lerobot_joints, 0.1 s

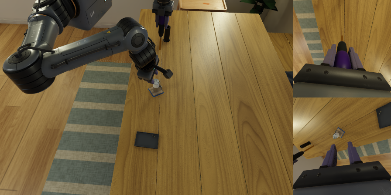R joints 104 64 -94 115 -75 21 -33, 448 -244 307, 4 38 -92, -2 -92 -39, 33. L joints 124 30 -110 127 -70 22 100, 368 115 304, -1 0 -100, 100 8 -1, 35. Torso joints 737. Base. Camera 622 -757 918, -21 54 -81, 93 36 0
{"right_j1.pos": 104.4, "right_j2.pos": 64.0, "right_j3.pos": -94.4, "right_j4.pos": 114.9, "right_j5.pos": -74.9, "right_j6.pos": 21.0, "right_j7.pos": -32.7, "right_grip.pos": 35, "left_j1.pos": 123.6, "left_j2.pos": 29.8, "left_j3.pos": -110.1, "left_j4.pos": 126.8, "left_j5.pos": -70.5, "left_j6.pos": 21.8, "left_j7.pos": 100.2, "left_grip.pos": 37, "t1.pos": 737.2, "forward.pos": 0.0, "left.pos": 0.0, "turn_left.pos": 0.0}

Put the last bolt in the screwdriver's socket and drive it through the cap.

{"right_j1.pos": 105.9, "right_j2.pos": 61.1, "right_j3.pos": -104.1, "right_j4.pos": 107.1, "right_j5.pos": -73.9, "right_j6.pos": 23.7, "right_j7.pos": -34.2, "right_grip.pos": 17, "left_j1.pos": 123.6, "left_j2.pos": 29.8, "left_j3.pos": -110.1, "left_j4.pos": 126.8, "left_j5.pos": -70.5, "left_j6.pos": 21.8, "left_j7.pos": 100.1, "left_grip.pos": 27, "t1.pos": 737.6, "forward.pos": 0.0, "left.pos": 0.2, "turn_left.pos": 0.0}
